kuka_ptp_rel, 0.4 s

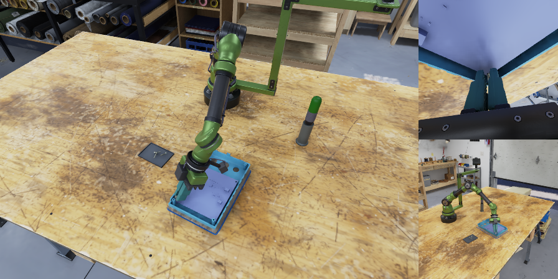R joints -26 48 -17 81 -28 44 61, 566 61 808, 34 -30 -89, 70 71 3, 8. Camera 924 304 1481, -65 -26 -72, -36 93 -2

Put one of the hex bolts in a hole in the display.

PTP_REL {A1 0.00, A2 0.00, A3 0.00, A4 0.01, A5 0.01, A6 -0.06, A7 0.02}
GRIP(12.4)
